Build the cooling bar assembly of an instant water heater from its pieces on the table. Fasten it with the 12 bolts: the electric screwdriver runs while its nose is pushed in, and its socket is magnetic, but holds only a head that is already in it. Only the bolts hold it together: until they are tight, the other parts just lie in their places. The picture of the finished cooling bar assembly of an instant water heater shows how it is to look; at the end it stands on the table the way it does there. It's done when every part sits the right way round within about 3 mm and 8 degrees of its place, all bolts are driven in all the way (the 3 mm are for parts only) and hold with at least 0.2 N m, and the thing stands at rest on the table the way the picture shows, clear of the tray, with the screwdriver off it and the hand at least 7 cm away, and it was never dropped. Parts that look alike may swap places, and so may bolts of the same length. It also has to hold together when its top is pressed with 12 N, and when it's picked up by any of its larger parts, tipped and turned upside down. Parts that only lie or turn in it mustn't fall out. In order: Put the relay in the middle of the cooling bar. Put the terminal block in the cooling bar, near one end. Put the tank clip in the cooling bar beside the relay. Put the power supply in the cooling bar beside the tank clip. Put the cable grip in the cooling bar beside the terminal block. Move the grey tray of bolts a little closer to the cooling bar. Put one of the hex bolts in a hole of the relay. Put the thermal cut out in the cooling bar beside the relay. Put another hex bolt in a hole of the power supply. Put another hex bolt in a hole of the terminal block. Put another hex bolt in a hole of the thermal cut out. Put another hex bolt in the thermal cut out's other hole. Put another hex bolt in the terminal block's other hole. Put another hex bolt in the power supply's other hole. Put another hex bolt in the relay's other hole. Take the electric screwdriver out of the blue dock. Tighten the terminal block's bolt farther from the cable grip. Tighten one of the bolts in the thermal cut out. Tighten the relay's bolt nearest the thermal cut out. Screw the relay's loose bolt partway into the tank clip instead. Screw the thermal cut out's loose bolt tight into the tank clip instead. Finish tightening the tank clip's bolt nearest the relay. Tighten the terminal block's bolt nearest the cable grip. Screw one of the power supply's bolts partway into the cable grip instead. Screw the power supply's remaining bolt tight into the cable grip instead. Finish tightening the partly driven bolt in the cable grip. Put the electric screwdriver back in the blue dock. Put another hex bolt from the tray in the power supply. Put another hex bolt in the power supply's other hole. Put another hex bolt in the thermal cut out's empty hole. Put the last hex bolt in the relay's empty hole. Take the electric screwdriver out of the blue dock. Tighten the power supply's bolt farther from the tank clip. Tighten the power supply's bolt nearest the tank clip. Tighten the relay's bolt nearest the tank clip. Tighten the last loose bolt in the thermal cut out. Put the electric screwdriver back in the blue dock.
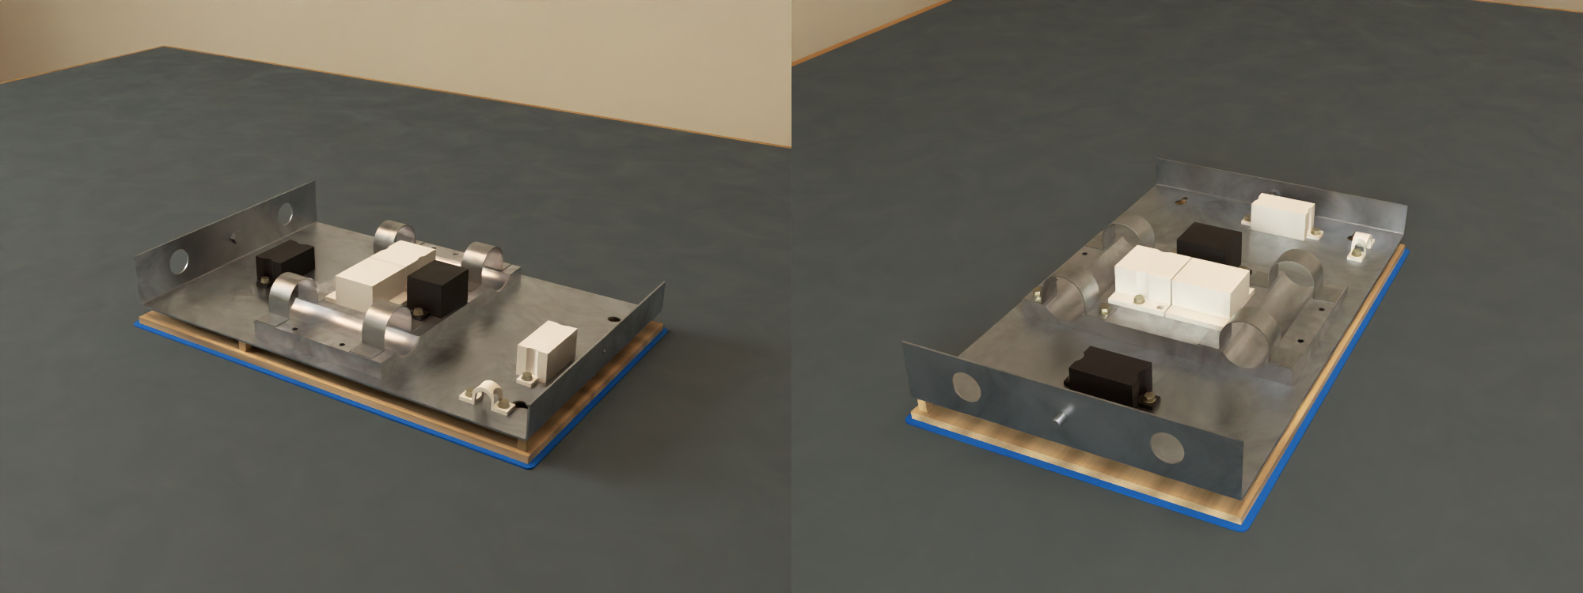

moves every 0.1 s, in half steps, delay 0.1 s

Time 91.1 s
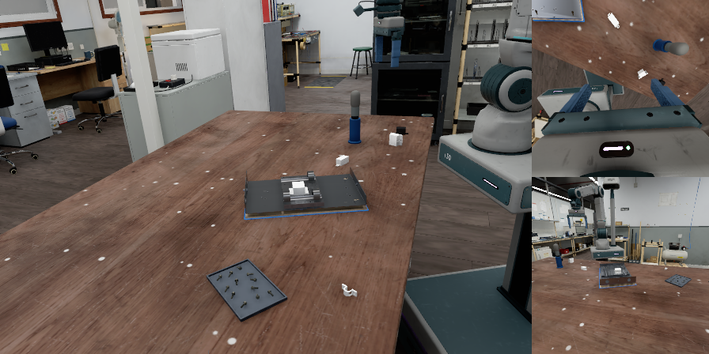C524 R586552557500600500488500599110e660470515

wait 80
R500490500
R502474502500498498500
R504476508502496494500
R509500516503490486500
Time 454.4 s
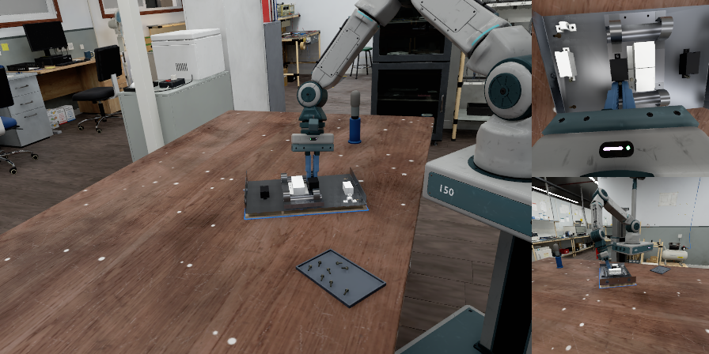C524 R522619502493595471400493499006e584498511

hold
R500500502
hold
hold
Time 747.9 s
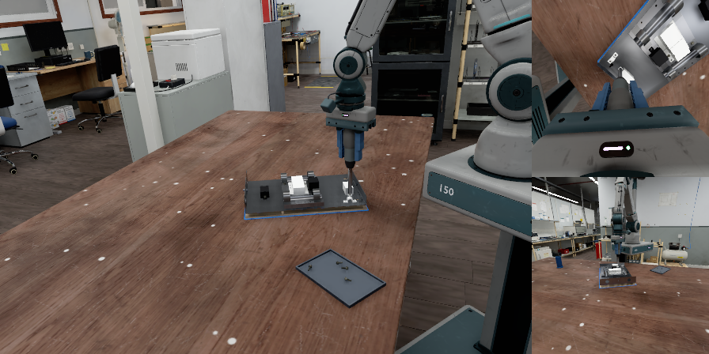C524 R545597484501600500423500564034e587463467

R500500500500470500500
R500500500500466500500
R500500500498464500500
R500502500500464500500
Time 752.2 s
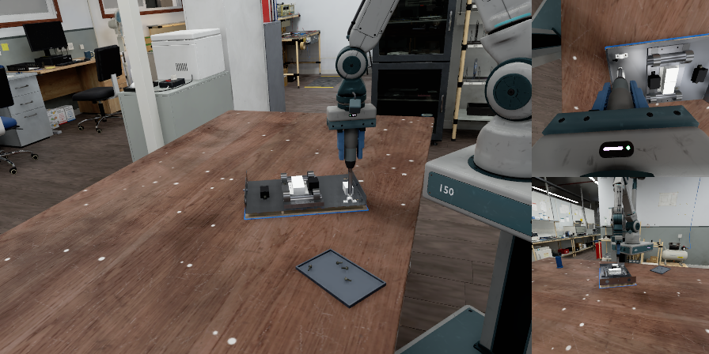C524 R545597485500600501400500505034e590464471

R500500500500538500500
R500500500498540500500
R500500500498540500500
R500500500500538500500
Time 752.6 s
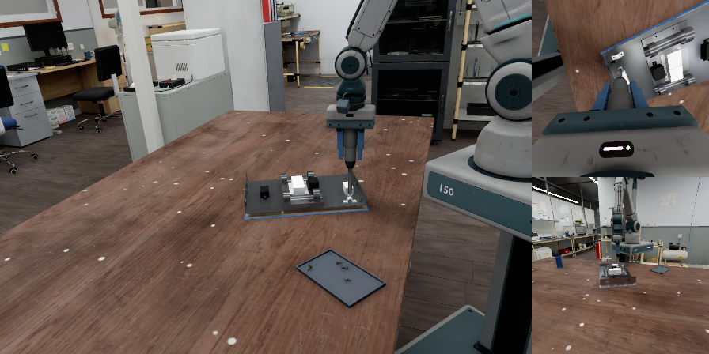C524 R545597485500600500406500534034e588463469

R500500500500538500500
R500500500500540500500
R500500500500540500500
R500500500500538500500
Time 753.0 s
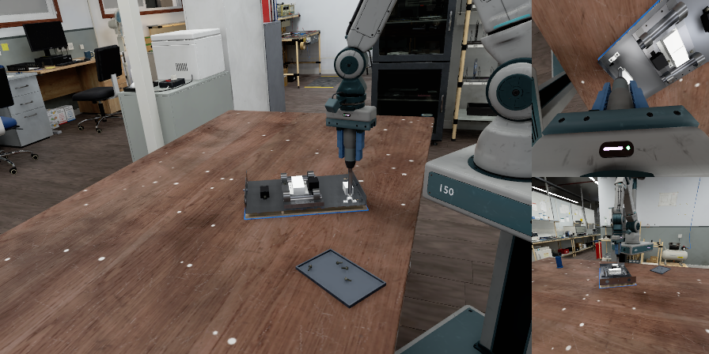C524 R545597485500600500420500560034e587463467

R500500500500538500500
R500500500500540500500
R500500500500540500500
R500500500500538500500
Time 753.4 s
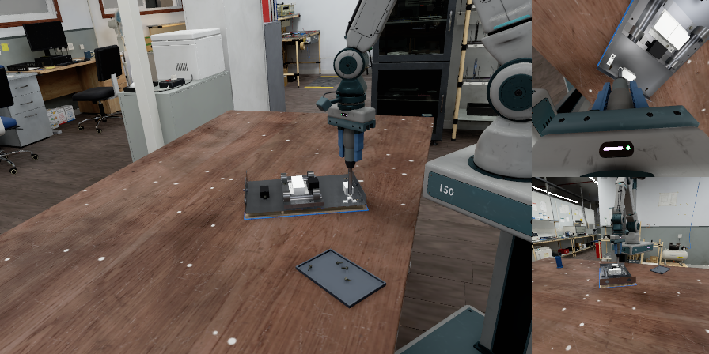C524 R545597484500600500440500580034e586463465

R500500500500538500500
R498500498500538500500
R498500498500538500500
R498500498500540500500
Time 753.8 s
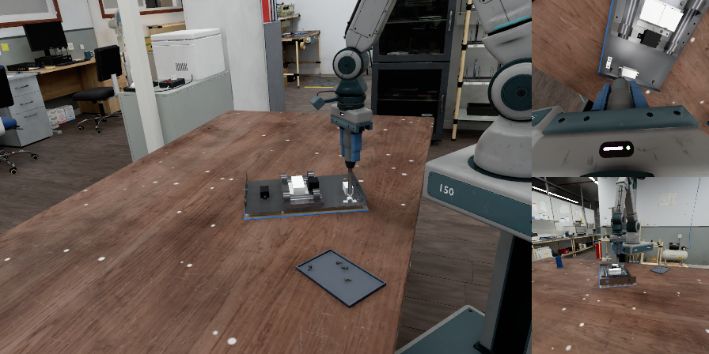C524 R545597484501600500465500594034e585463463

R498500500500540500500
R498500500500536500500
R498500500500530502500
R500500500500522502500
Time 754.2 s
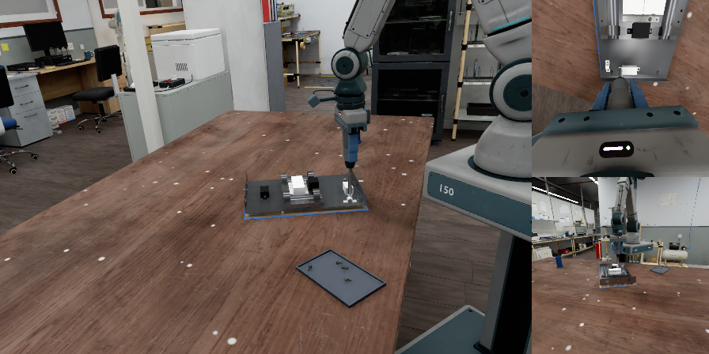C524 R545597484501600500492500600034e583463461

hold
hold
hold
hold
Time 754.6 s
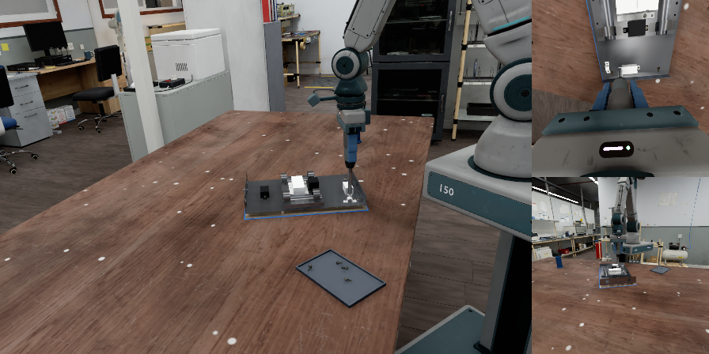C524 R545597484501600500499500600034e583463461

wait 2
R498502500
R498504500
R498508500
R498510500
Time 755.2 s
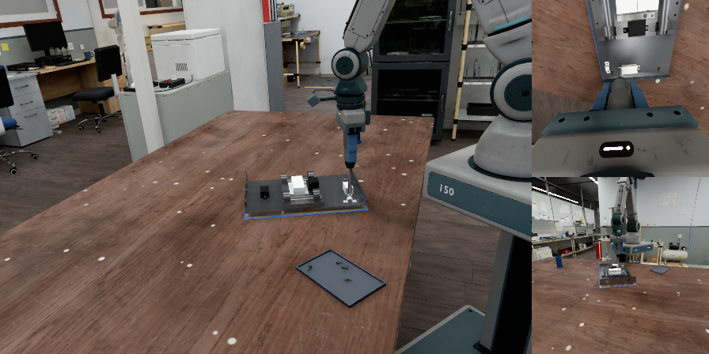C524 R545597484501600500499500600034e583463461

hold
hold
R500506500
hold
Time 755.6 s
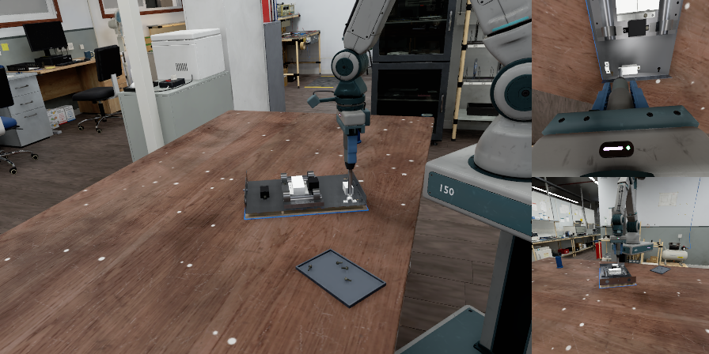C524 R545598484501600500499500600034e582463461

hold
hold
hold
R500506500
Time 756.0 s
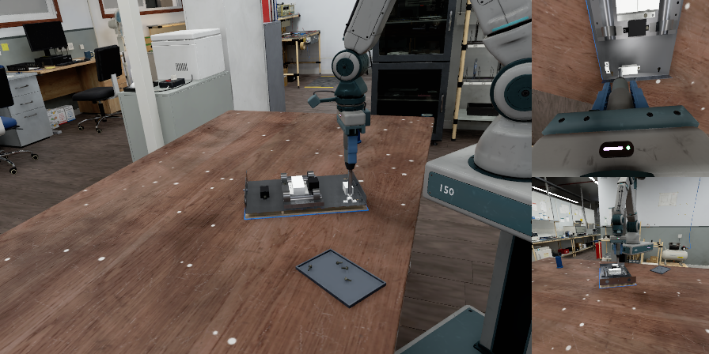C524 R545598484501600500499500600034e582463461

hold
hold
R500506500
hold
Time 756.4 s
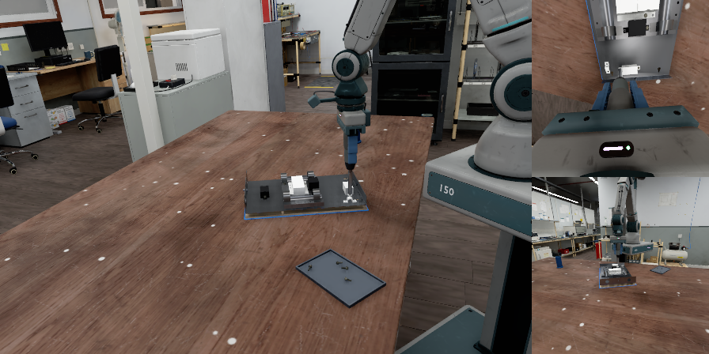C524 R545598484501600500499500600034e582463461

hold
hold
hold
hold
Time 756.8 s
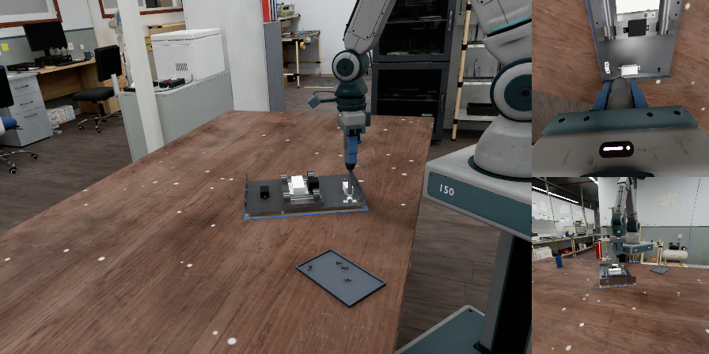C524 R545598484501600500499500600034e582463461

hold
hold
R500506500
hold
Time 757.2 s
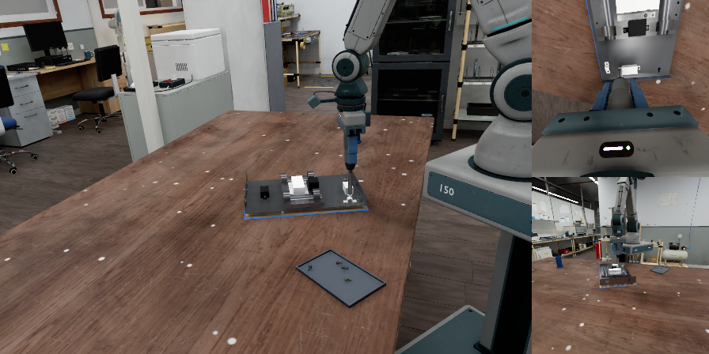C524 R545598484501600500499500600034e582463461

hold
R500506500
hold
hold
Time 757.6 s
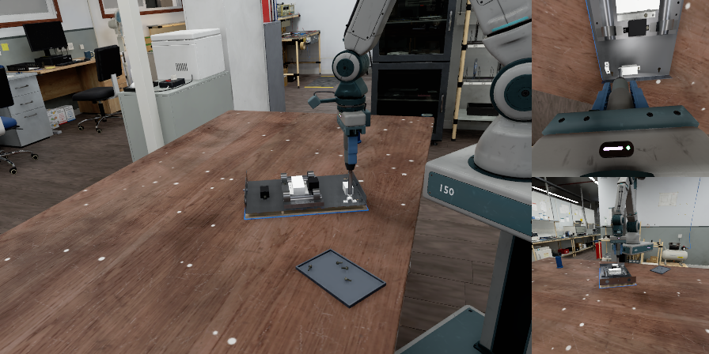C524 R545598484501600500499500600034e582463461

R500506500
hold
hold
R500506498
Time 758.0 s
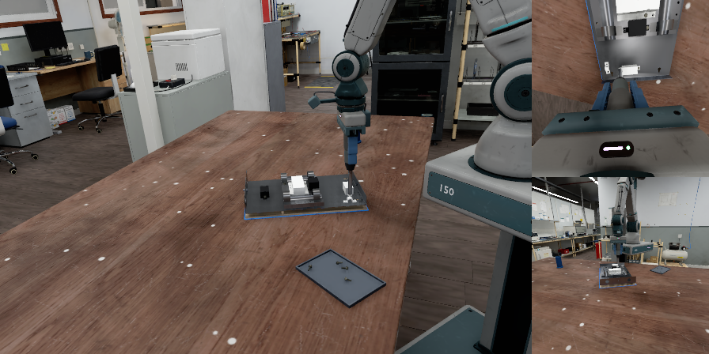C524 R545598484501600500499500600034e582463462

hold
R498506498
hold
hold
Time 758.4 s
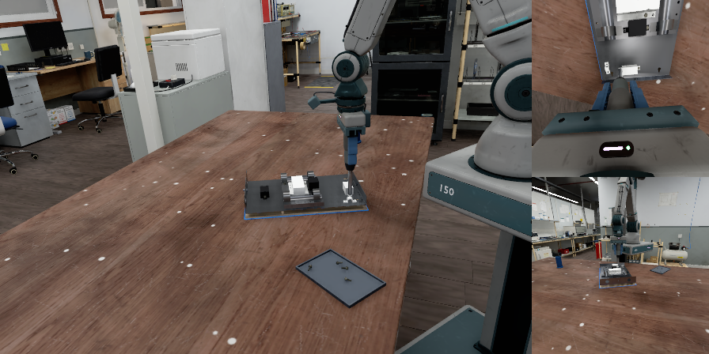C524 R545598484501600500499500600034e581463461

hold
hold
hold
hold
